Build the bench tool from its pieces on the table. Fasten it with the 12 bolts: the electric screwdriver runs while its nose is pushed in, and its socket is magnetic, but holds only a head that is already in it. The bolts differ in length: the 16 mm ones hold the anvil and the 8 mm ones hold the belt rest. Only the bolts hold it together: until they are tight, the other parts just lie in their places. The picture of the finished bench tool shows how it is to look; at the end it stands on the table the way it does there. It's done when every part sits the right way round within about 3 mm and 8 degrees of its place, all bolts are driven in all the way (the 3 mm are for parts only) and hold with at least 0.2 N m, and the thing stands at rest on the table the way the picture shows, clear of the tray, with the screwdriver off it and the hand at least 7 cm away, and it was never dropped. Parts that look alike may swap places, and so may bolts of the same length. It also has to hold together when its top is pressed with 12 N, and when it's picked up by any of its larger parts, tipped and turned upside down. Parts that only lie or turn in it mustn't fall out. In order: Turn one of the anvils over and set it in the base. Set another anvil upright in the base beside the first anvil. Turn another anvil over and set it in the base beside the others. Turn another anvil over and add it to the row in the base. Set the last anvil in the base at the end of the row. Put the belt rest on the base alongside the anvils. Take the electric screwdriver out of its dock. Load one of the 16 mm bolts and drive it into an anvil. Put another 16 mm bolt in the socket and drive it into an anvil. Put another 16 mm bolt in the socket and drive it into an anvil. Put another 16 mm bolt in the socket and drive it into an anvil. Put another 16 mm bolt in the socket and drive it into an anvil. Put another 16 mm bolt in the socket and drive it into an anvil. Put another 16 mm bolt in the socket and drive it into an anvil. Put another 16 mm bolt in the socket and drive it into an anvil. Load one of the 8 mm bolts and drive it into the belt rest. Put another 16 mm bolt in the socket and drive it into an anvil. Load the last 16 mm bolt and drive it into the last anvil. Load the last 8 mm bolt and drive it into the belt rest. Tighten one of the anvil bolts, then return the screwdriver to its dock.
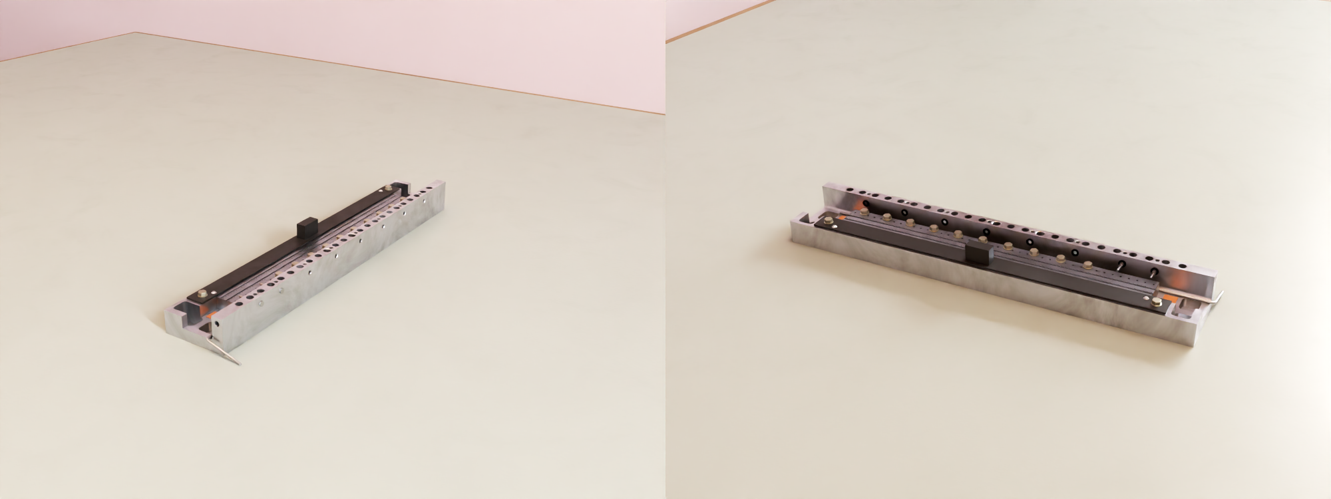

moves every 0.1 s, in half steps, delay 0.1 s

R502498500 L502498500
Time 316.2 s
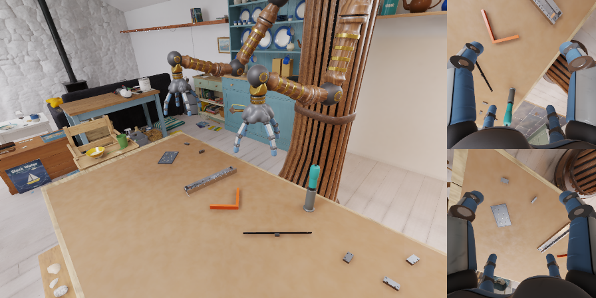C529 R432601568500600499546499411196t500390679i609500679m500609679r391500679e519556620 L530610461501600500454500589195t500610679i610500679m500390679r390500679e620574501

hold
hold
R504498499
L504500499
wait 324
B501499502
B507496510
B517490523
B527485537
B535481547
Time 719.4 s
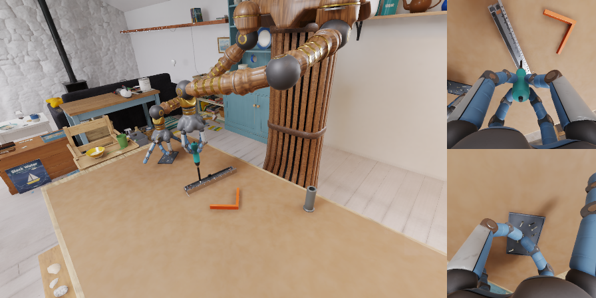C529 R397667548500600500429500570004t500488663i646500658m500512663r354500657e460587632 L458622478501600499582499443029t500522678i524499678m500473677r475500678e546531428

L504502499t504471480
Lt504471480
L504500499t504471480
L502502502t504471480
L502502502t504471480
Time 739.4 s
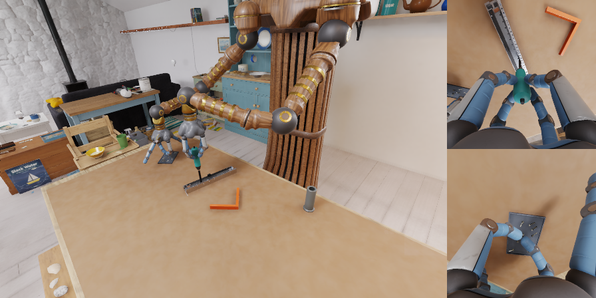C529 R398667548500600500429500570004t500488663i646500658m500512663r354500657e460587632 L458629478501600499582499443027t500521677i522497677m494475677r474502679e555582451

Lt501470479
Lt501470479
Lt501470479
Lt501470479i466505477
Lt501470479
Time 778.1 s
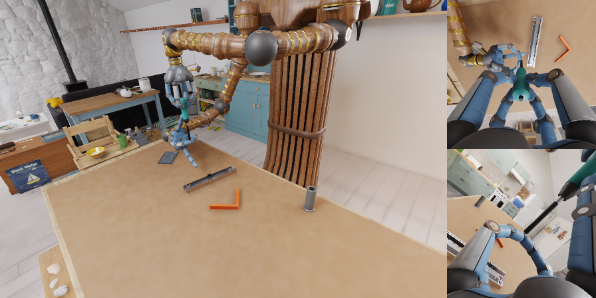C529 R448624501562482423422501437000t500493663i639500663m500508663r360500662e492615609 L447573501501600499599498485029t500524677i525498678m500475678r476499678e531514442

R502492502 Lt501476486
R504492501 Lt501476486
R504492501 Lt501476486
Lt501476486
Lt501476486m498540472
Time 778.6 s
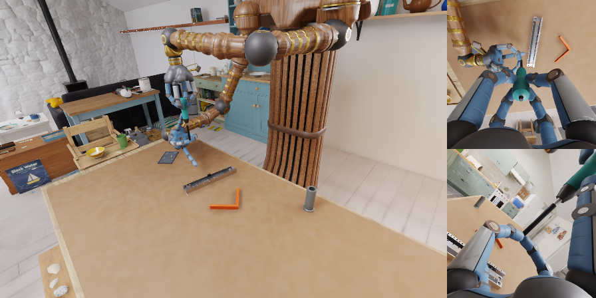C529 R448623501562482423422501437000t500493663i639500663m500508664r360500662e492615609 L447573501501600499599498485029t500524677i525498678m500475678r476499678e531513442

Lt501476486
Lt501476486
Lt501476486m498541471
Lt501476486
R504500499 Lt501476486
R504504499 Lt501476486m498540472
R502506502 Lt501476486
R502506502 Lt501476486m498541471
R504504499 Lt501476486
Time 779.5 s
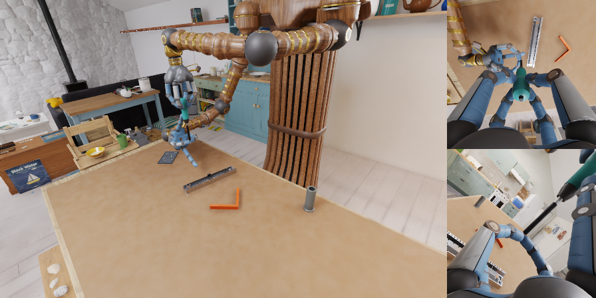C529 R448624501562481423422501437000t500493663i639500663m500508664r360500662e492615609 L447574501501600499599498485029t500524677i525498678m500475678r476499678e531514442

Lt501476486
Lt501476486m498540471
Rm500498498 Lt501476486
Lt501476486
Lt501476486m498541471
Rm500498499 Lt501476486
Lt501476486
Lt501476486m498540471
Lt501476486
Lt501476486r547498462
Lt501476486m498541471
Lt501476486
Lt501476486
Lt501476486m498540471
Lt501476486
Lt501477486
Lt501477486
Lt501477486m498541471
Lt501477486
Lt501477486
Lt501477486i454496464
Lt501477486
Lt501477486
Rm500498498 Lt501477486m498540471
Lt501477486
Lt501477486
Lt501477486m498541471
Lt501477486
Lt501477486
Lt501477486m498540471
Lt501477486
Lt501477486
Lt501477486m498541471
Lt501477486
Lt501477486
Lt501477486m498540471
Lt501477486
Lt501477486
Lt501477486m498541471
Lt501477486
Lt501477486
Lt501477486m498540471
Lt501477486
R504500501t500500499m500498499 Lt501477486
Rt500500499i501500499m500499500 Lt501477486m498541471
Rt500499500i501500500m500501500 Lt501477486
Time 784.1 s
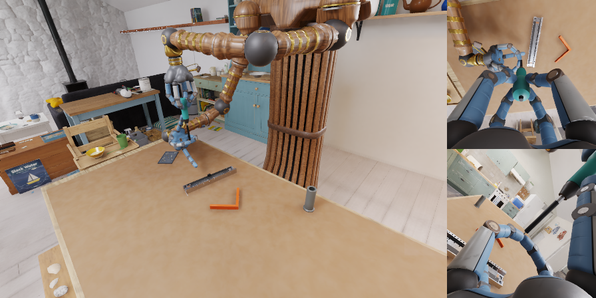C529 R448625501562481423422501437000t500492663i639500663m500508663r360500662e492615608 L447574501501600499599498485029t500524677i525498678m500475678r476499678e531513442

Rm500502500 Lt501477486
Rt500498500i501500499m500503500 Lt501477486m498540471
Rt500497500i503500498m500504500r498500499 Lt501477486
Ri504500496r496500497 Lt501477486
Ri504500496m500501500r496500497 Lt501477486m498541471
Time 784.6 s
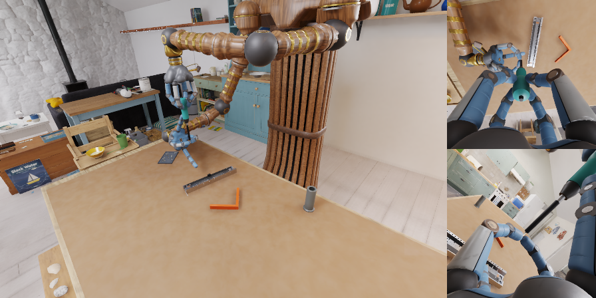C529 R448625501562481423422501437002t500489663i642500662m500511663r358500661e492615608 L447573501501600499599498485029t500524677i525498678m500475678r476499678e531513442

R502498502i504500496r497500497 Lt501477486
R499498504i505500496e485494505 Lt501477486
R496500509r498500499 Lt501477486m498540471
R493502514i505500496 Lt501477486
R492504518i504500497 Lt501477486
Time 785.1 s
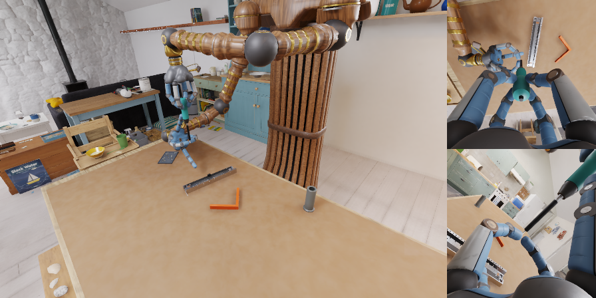C529 R447626502562481423422501437004t500489663i643500660m500512663r354500658e491615609 L447574501501600499599498485029t500524677i525498678m500475678r476499678e531514442

R483504526 Lt501477486
R473502534 Lt501477486
R461502547506500501500 L509508492500504500500t501477486
R453506557517500503500e453472530 L513524485500512500500t501477486
R451512559536498507500 L519542475500522502500t501477486
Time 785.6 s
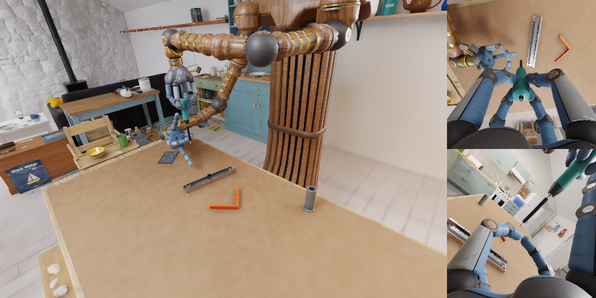C529 R439627512561484423422503438004t500489663i645500659m500512663r354500658e487613612 L448575500502600499599498483029t500524677i525498678m500475678r476499678e532514441

R455520557553498509500 L525554466500526502500t501477486
R458522554563500509500 L531564461500530500500t501477486e530534469
R457522550565504509500 L532570458500534500500t501477486
R457524548566506511500e455456550 L530572459500534502500t501477487
R459526548564510513500 L529574461502532502500t501477487e533540473
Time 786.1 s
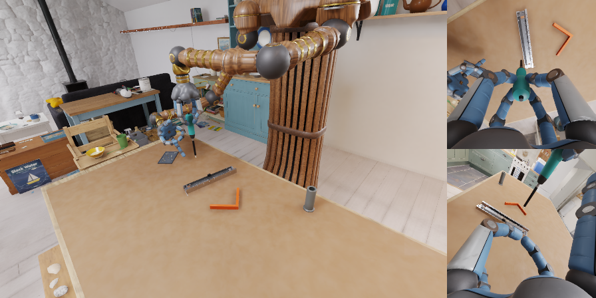C529 R425635527560529426420529447004t500489663i645500659m500512663r354500658e477603625 L454593491500600499590499456029t500524677i525498678m500475678r476499678e539523433

R459524548563514515500 L525570466500524500500t501477486
R461522545563516515500 L523562473500512500500t501477486m498541471
R459522548561520516500e464454532 L518550480500504500500t501477486
R459522548559522518500 L515542483t501477486
R459524548558526521500 L510534490t501477487
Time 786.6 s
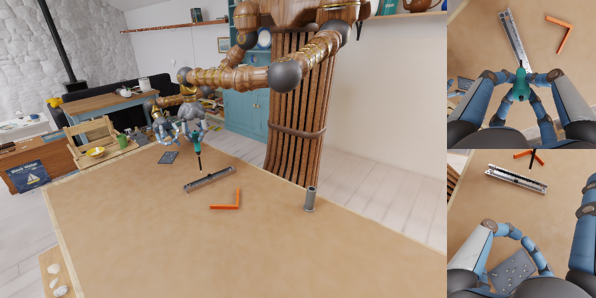C529 R413645541543574449410539481004t500489663i645500659m500512663r354500658e468592637 L459611483500600500582500443029t500525677i525498678m500476678r476499678e547533427

R461526545556528523500 L509530494t501477486m498540471e502514502
R460524543552528526500 L505526497t501477486
R460526541551528528500 L504524499t501477487
R465532538545526527500e476480495 L504518501t501477487m498541471
R474538532536522523500 L504512499t501477487
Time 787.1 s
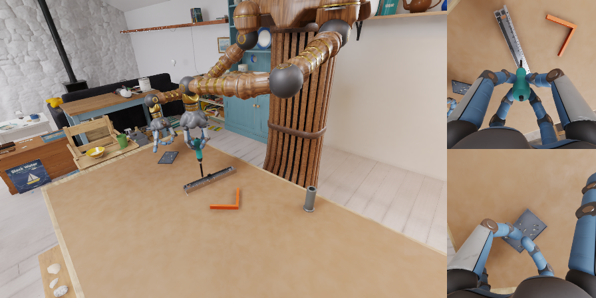C529 R399654554515598486404518522004t500489663i645500659m500512663r354500658e461584641 L460620482500600500582500443029t500524678i525498678m500475678r476499678e549537427

R488544519522512516500 L504506499t501477486
R499546506 Lt501477486m498540471r547497462
R502540502502500502500 Lt501477486
R504528501 Lt501477486
R504514501 Lt501477487
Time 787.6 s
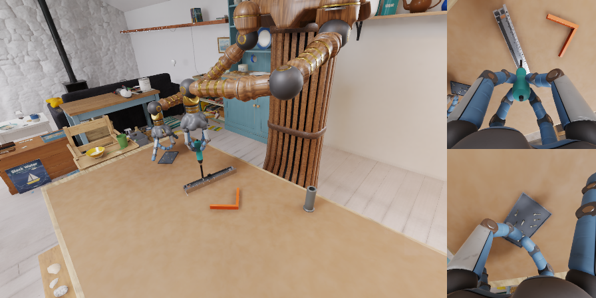C529 R396665558505600499405506531004t500489663i645500659m500512663r354500658e461585638 L460621482500600500582500443029t500524677i525498678m500475678r476499678e549539428

Lt501477487
Lt501477487m498540472
Lt501477487
Lt501477487
Lt501477487
Lt501477486
Lt501477486
Lt501477486r547498462
